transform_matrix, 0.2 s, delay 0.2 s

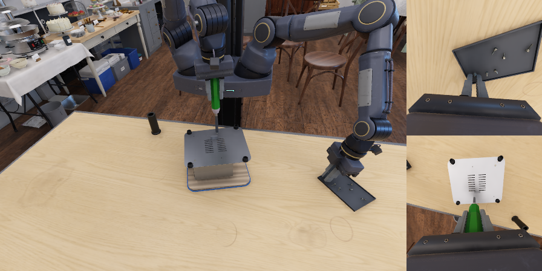R 415 51 294, 0 0 -100, 36 -93 0, 27. L 455 455 17, 7 -26 -96, 96 28 0, 9. Camera 1000 199 657, -71 -25 -66, -26 96 -8
right matrix: 0.933 0.359 0.001 0.415 0.359 -0.933 -0.002 0.051 0.001 0.002 -1.000 0.294; gripper: 0.027
left matrix: -0.270 0.960 0.074 0.455 0.925 0.280 -0.257 0.455 -0.267 -0.001 -0.964 0.017; gripper: 0.009

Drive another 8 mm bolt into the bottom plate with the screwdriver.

right matrix: 0.934 0.358 0.002 0.415 0.358 -0.934 -0.002 0.050 0.001 0.003 -1.000 0.293; gripper: 0.000
left matrix: -0.271 0.960 0.074 0.454 0.925 0.281 -0.255 0.455 -0.265 -0.001 -0.964 0.016
